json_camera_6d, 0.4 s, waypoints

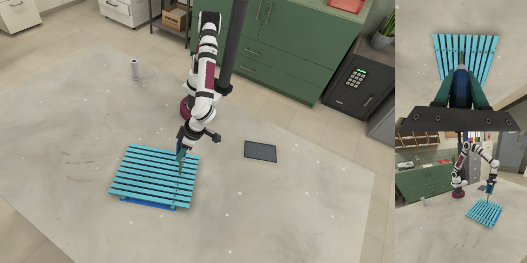R -63 82 901, -33 57 75, -23 72 -65, 34. Camera 902, 9 -65 -75
{"arm": {"position": [-0.063, 0.082, 0.901], "rotation": [0.916, 0.386, 0.109, -0.227, 0.724, -0.651], "gripper": 0.034}}

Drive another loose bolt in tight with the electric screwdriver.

{"arm": {"position": [-0.063, 0.085, 0.904], "rotation": [0.916, 0.386, 0.108, -0.228, 0.724, -0.652], "gripper": 0.000}}
